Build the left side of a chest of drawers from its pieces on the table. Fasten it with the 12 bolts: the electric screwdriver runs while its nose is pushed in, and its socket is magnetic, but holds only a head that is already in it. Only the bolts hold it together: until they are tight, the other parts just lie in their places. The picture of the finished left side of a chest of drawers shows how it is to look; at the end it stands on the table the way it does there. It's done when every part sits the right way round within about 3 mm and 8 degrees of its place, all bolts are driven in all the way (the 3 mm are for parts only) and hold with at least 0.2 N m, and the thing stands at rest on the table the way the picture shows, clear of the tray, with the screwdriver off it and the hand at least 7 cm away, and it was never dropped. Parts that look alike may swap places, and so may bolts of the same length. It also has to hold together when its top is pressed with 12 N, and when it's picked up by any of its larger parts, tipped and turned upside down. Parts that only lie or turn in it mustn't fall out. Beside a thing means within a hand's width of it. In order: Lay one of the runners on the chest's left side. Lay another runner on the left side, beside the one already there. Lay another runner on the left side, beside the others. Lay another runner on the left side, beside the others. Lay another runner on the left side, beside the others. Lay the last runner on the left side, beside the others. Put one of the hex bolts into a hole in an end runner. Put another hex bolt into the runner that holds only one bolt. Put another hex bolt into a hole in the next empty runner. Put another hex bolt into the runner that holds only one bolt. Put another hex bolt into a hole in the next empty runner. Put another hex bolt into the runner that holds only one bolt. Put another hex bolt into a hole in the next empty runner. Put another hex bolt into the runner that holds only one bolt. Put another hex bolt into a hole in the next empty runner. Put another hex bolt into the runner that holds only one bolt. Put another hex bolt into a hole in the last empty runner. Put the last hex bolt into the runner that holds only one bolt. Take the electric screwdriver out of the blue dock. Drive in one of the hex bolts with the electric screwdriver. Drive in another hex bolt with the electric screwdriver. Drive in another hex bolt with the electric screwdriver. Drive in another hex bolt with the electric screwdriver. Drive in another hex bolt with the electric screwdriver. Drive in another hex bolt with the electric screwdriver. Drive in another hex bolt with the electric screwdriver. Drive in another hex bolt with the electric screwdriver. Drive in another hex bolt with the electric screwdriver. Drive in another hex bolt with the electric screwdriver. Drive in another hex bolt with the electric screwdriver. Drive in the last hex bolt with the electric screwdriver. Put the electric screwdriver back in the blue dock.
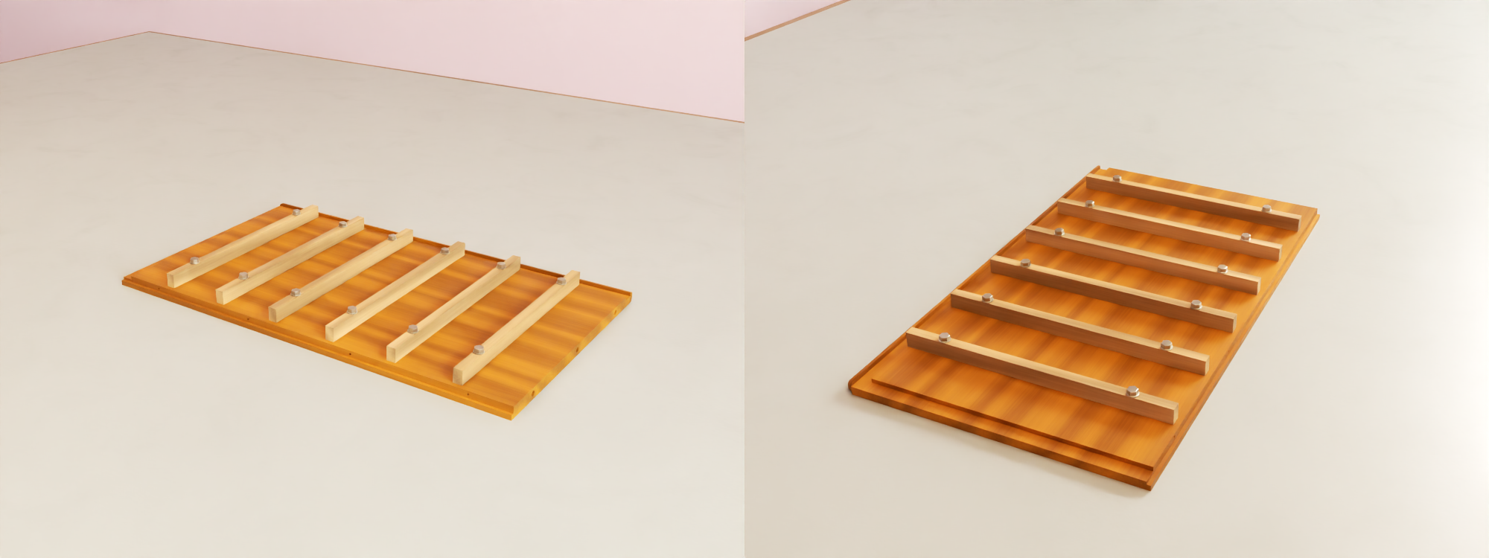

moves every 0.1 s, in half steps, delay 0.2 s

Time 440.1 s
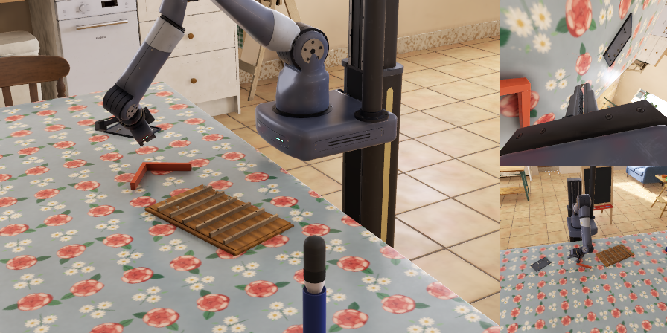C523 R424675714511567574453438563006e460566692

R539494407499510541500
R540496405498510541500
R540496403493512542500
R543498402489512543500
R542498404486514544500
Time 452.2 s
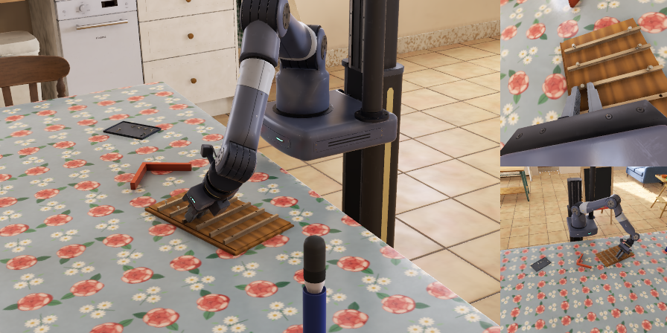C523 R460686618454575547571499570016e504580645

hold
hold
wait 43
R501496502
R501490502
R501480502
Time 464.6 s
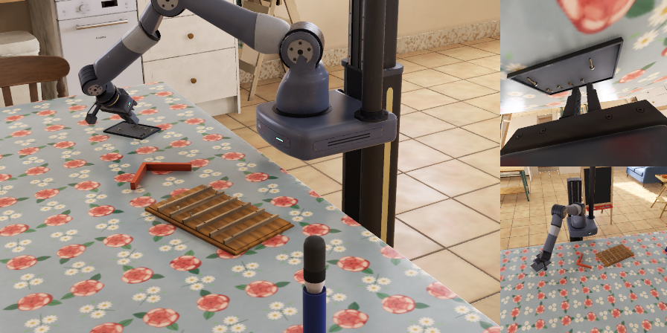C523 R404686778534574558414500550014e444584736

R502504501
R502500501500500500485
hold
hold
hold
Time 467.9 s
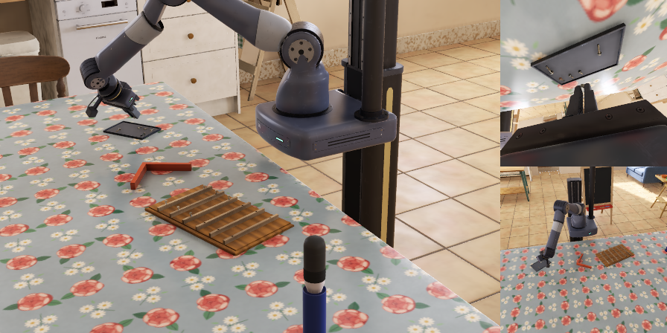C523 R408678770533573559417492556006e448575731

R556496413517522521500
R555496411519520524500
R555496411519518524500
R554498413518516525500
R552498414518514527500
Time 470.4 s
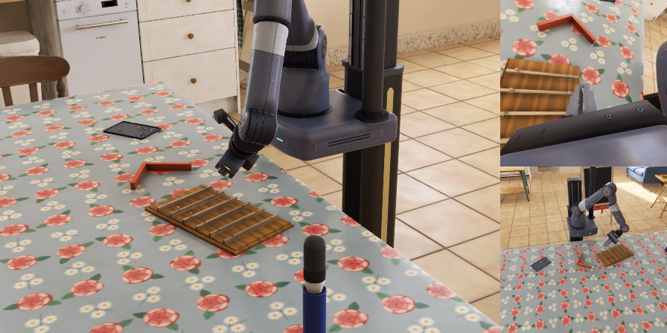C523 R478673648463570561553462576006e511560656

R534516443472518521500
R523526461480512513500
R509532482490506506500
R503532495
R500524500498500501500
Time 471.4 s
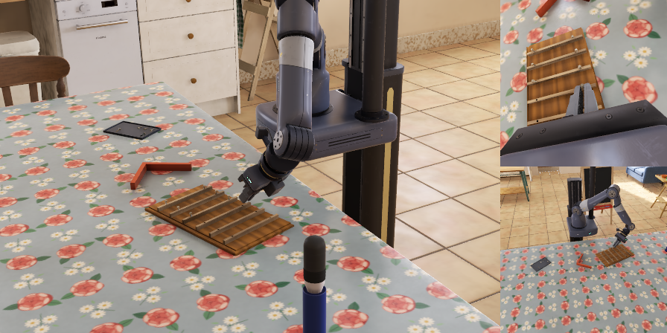C523 R489681629454575547571500570006e521567649

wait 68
R501500502
R499506504
R497514505
R497510505
hold
hold
R499500502
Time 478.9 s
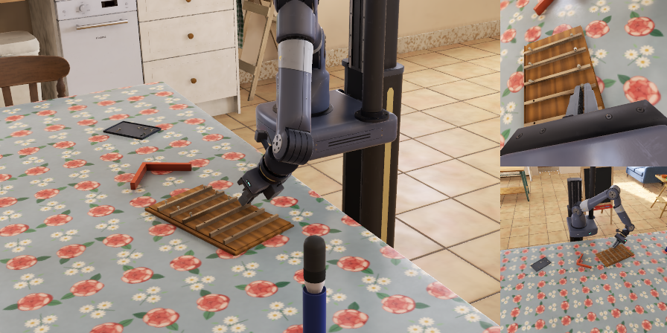C523 R489683630454575547572500570006e521568648

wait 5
R501502502
R499506502
R499508502
R499508502
R499508502
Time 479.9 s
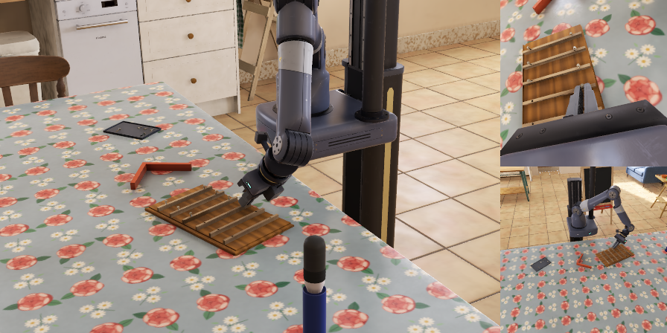C523 R489685630454575547572500570006e520569647

R499508502
hold
hold
hold
hold
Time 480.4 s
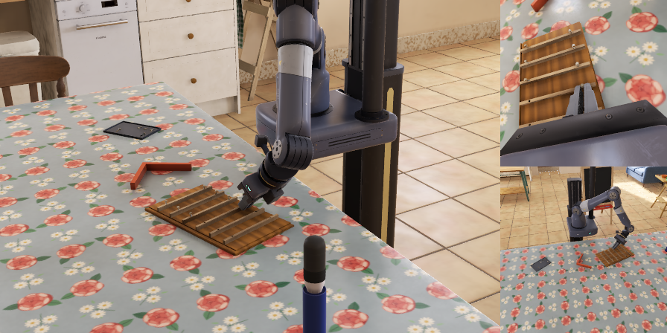C523 R489686630454575547572500570006e520570647

hold
hold
hold
hold
hold
R500502500
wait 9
R499500502501500498514
R499500502501500498510
hold
hold
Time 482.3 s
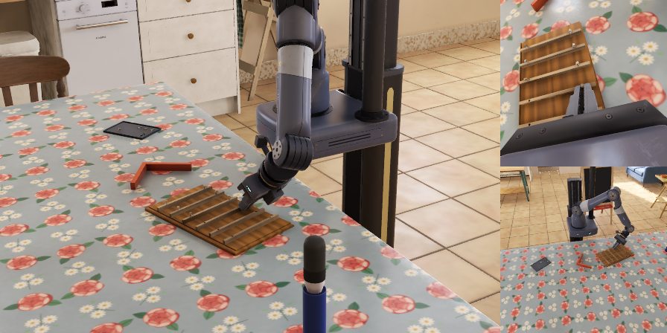C523 R489686630454575548572500570006e520570646

hold
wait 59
R499496502
R499488502
R499474502
R498460506
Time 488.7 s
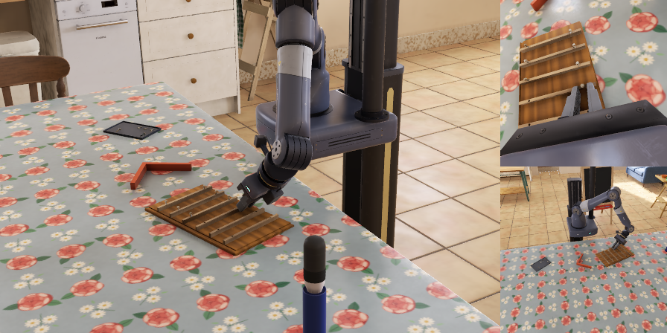C523 R489686630454575548572499570016e520570646

R494452515505496495500
R486454531515490490500
R474464551523484483500
R463480571529478475500
R455490585535474468500
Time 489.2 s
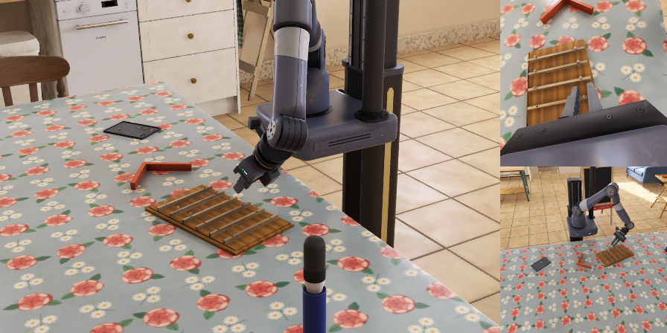C523 R487675635456574551567490573016e519563652

R449496592536474464500
R447496591535476462500
R449496590534480459500
R451498591530482458500
R451500593526484455500
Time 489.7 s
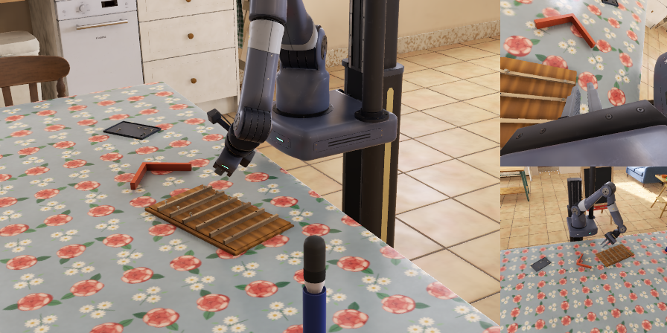C523 R474673658466569564539448576016e508558658

R449498592522486454500
R447496590518488455500
R448496588514488456500
R448496588510490455500
R449496590506492454500
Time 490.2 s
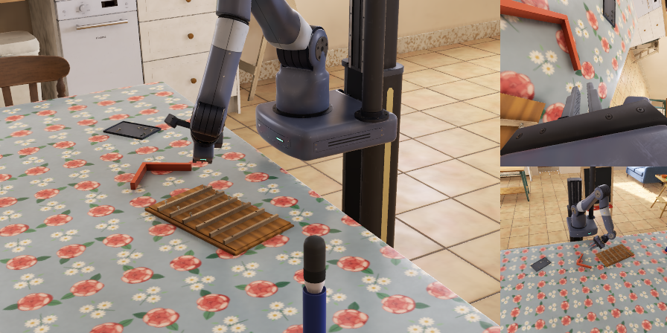C523 R460673683486565575501424565016e490558666

R449498592501492457500
R448498594497492458500
R449496592494492459500
R449496592493492463500
R449498590491490464500
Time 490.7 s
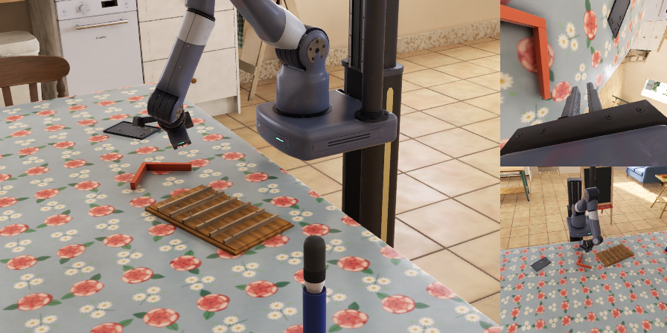C523 R446673708508565575464431563016e473558683

R451498591488488466500
R449498592486486467500
R449498592485484469500
R452496589485482471500
R449496590484480473500
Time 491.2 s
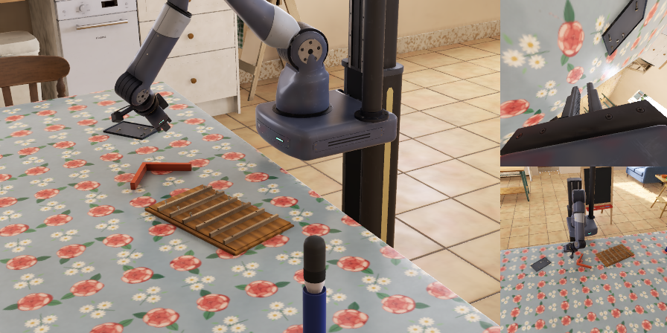C523 R432672733522569569438455565016e461559703

R449498590484480475500
R451500591486478476500
R451500591486474476500
R455500585487474478500
R459506576488476482500
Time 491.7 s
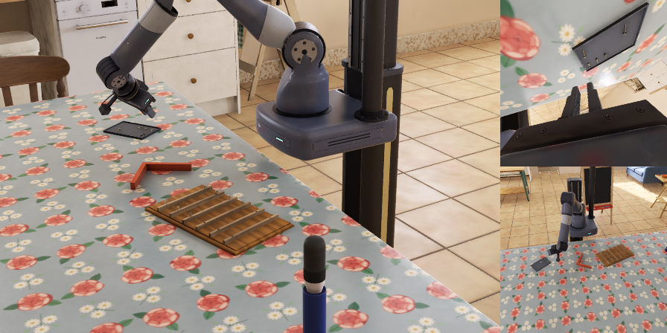C523 R419672759528572563419483556016e455563721

R468516560491480487504
R480528538494486492500
R489536518497492495497
R495538505
R498536499
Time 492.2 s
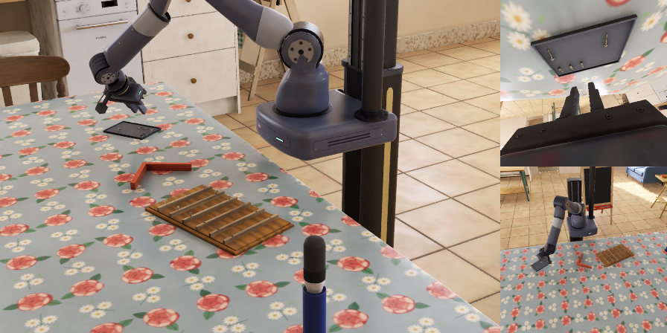C523 R410677775527574561409499542020e451570733

R500526500
R502514501
R502506501
hold
hold
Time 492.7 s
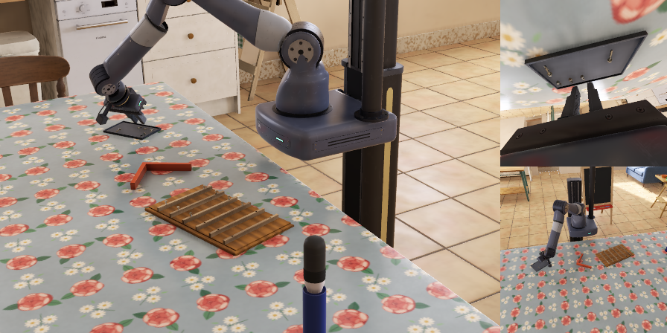C523 R409684775527574561409500541017e448576733

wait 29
R502498501500500500497
R500502500500500500507
R498508499500502500500
R498512499500504500500
R498512499
R500512500
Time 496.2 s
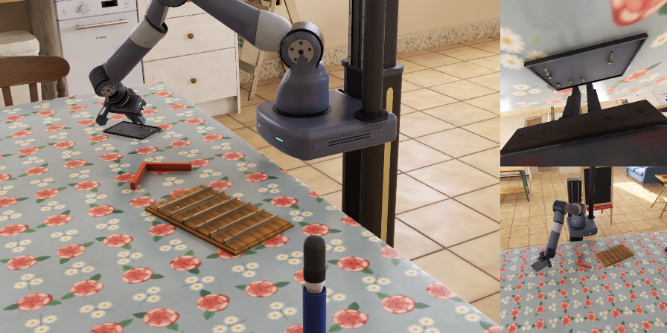C523 R409685775528574561409500541014e447577733

R500508500
R500504500499500502503
R502502501499500502486
R502500501500500500500
R502498501
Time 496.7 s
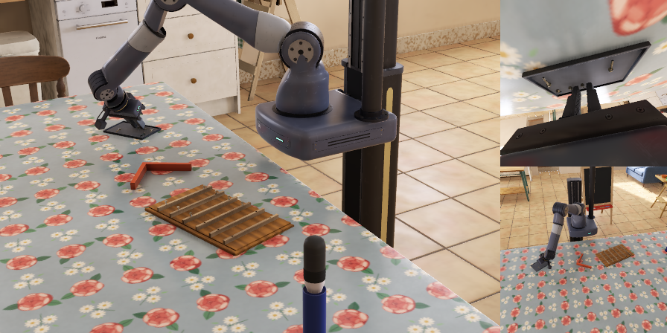C523 R408688775528574561409500542017e446580734

hold
hold
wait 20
R502494501
R500486500
R501476496
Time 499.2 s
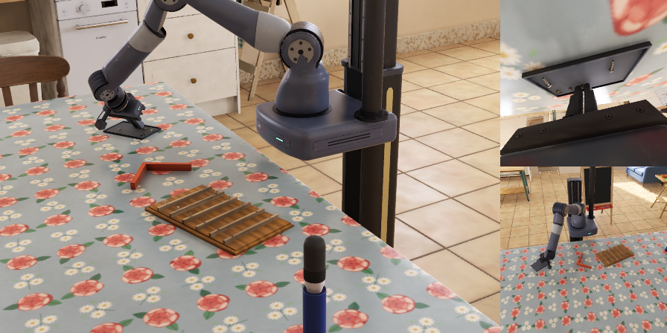C523 R408688775528574561409500542006e446580734

R502466492501502502500
R508460479503506505500
R516462463505508505500
R524472442510512511500
R533484424512516516500
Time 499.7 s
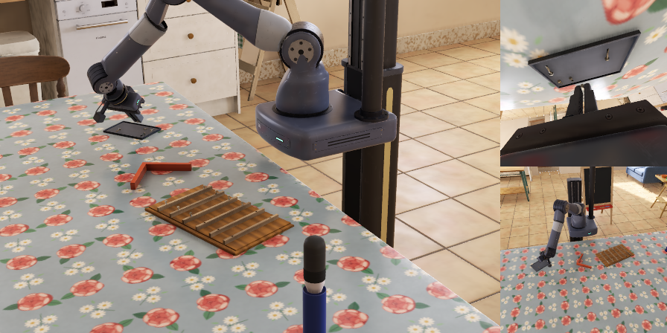C523 R409681773528574561410498544006e448575732

R536492412514518518500
R538494404514518518500
R537494406513516520500
R536496410513514522500
R534498410514512524500
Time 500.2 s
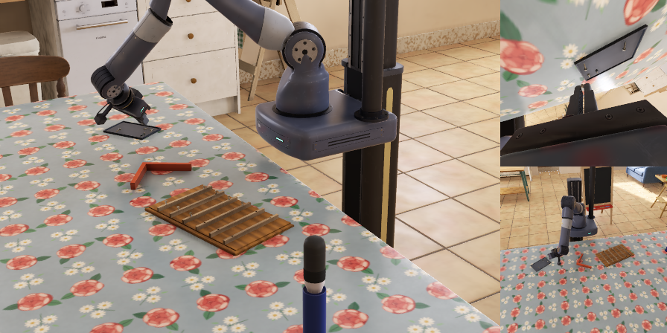C523 R417677752526571566419479555006e452568718

R533498407514512526500
R535498408511512528500
R537496408511510528500
R537494408511508530500
R537496406508508533500
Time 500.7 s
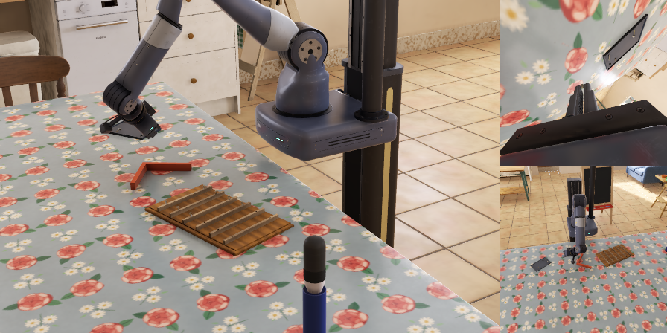C523 R425676726518567572434454559006e458566699

R539496407505508535500
R539494409505508536500
R536494410502508538500
R538496413498508539500
R538496413496508540500
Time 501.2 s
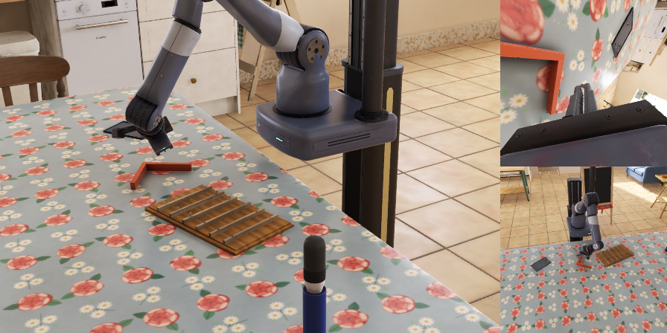C523 R435675700503564577456432558006e468565680

R537496408494510540500
R535496408489510541500
R535496408487512542500
R534496410485514542500
R536498410481514541500
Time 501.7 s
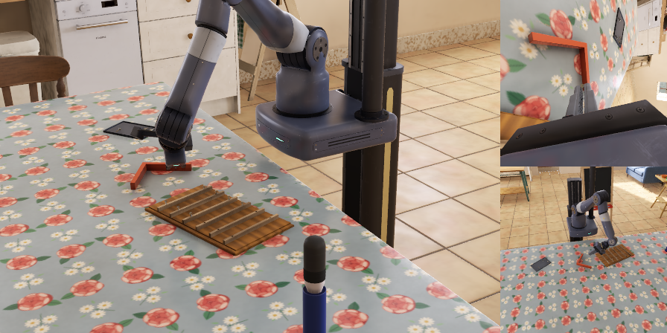C523 R445674674484564575490423564006e482565666

R536498412479516540500
R537498408475518539500
R537498408473518538500
R537498408471520538500
R536498410468522535500
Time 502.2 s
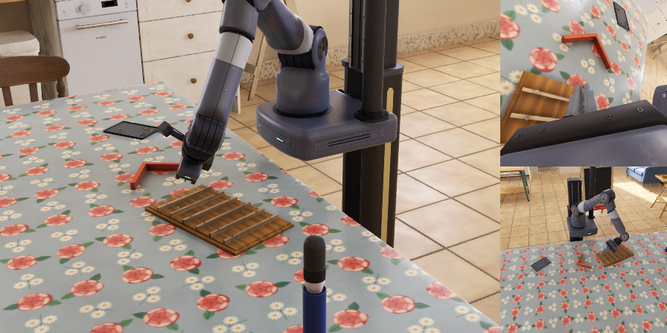C523 R454674649469567567528439574006e495567656

R533496414466524534500
R533496416467524533500
R534500418468524529500
R529506429471522523500
R518516447477516517500
